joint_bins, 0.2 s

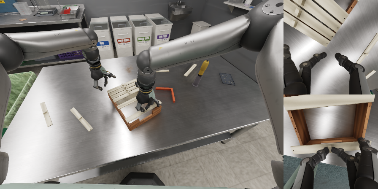R joints 115 8 -120 102 -59 19 -122, 483 -8 126, -1 0 -100, 57 -82 -1, 2, tips 0 -12 144, 23 78 145, 0 8 146, -23 77 145. L joints 106 28 -120 69 -75 21 106, 644 264 133, -1 1 -100, -91 42 1, 22, tips 0 20 145, 23 -102 129, 0 -19 146, -23 -102 130. Torso joints 675. Base. Camera 134 3 639, 66 1 -75, 2 -100 0

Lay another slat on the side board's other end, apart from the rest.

125 126 124 128 131 122 129 0 128 128 128 128 128 128 128 128 128 128 128 128 128 128 128 128 128 128 128 43 128 128 128 128 128 128 128 128 128 128 128 128 128 128 128 128
